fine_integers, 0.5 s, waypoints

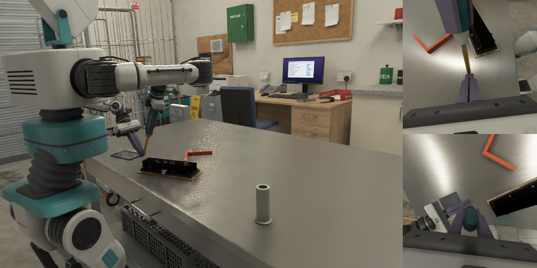R 447 29 161, 0 41 -91, -52 -78 -35, 30. L 449 97 38, 0 -57 -82, -100 0 0, 1. Base. Camera -490 -983 472, 77 59 -25, 59 -80 -6
44658,2917,16071,-26323,7412,1574,3019,44908,9734,3780,18720,-18758,5832,141,0,0,0

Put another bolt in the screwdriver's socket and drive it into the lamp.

44674,2974,15755,-26942,4076,887,0,44895,9666,3948,18674,-18716,5893,0,1,-1,1
